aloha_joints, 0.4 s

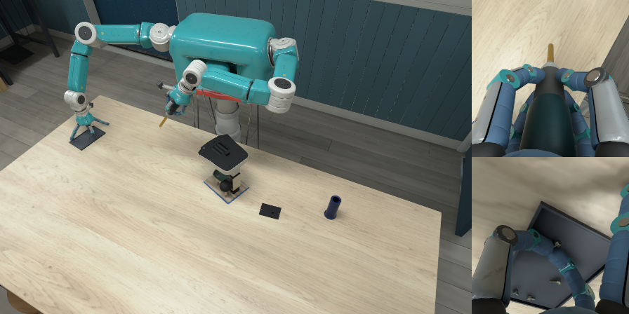R joints 58 91 -108 84 -70 37 118, 315 -624 1, 0 0 -100, 56 83 0, 0, tips 0 -6 110, 89 0 114, 0 6 110, -96 0 108. L joints 91 30 -63 103 -86 65 -18, 376 -91 319, 0 -56 -83, -34 -78 52, 22, tips 0 17 123, 16 0 123, 0 -19 122, -18 0 122. Torso joints 453. Base. Camera 1212 430 1079, -64 -21 -74, -29 96 -1
[1.580, 0.518, -1.104, 1.797, -1.498, 1.132, -0.317, 0.18, 0.000, 0.017, 0.123, 0.016, 0.000, 0.123, 0.000, -0.019, 0.122, -0.018, 0.000, 0.122, 1.004, 1.585, -1.885, 1.473, -1.219, 0.651, 2.065, 0.00, 0.000, -0.006, 0.110, 0.089, 0.000, 0.114, 0.000, 0.006, 0.110, -0.096, 0.000, 0.108, 0.453, 0.000, 0.000, 0.000]

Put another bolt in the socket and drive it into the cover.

[1.581, 0.519, -1.103, 1.797, -1.495, 1.133, -0.317, 0.06, 0.001, -0.004, 0.110, -0.016, -0.007, 0.100, 0.001, 0.014, 0.099, 0.011, -0.007, 0.102, 1.033, 1.618, -1.880, 1.508, -1.238, 0.686, 2.082, 0.00, 0.000, 0.003, 0.103, 0.086, 0.000, 0.117, 0.000, -0.007, 0.100, -0.090, 0.000, 0.113, 0.453, 0.000, 0.000, 0.000]
